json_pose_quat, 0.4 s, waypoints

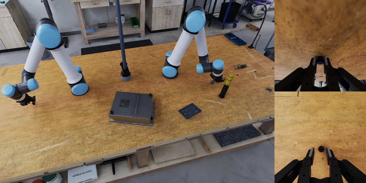R 151 -788 52, -50 0 -87, 0 100 0, 32. L 288 768 30, -26 43 -86, -87 -50 1, 17. Camera 1235 -184 999, -71 17 -69, 25 97 -2
{"right": {"position": [0.151, -0.788, 0.052], "rotation": [0.258, 0.002, -0.966, 0.000], "gripper": 0.032}, "left": {"position": [0.288, 0.768, 0.030], "rotation": [0.126, -0.836, 0.483, 0.228], "gripper": 0.017}}

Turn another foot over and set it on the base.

{"right": {"gripper": 0.031}, "left": {"position": [0.286, 0.772, 0.040], "rotation": [0.075, -0.855, 0.494, 0.141], "gripper": 0.012}}
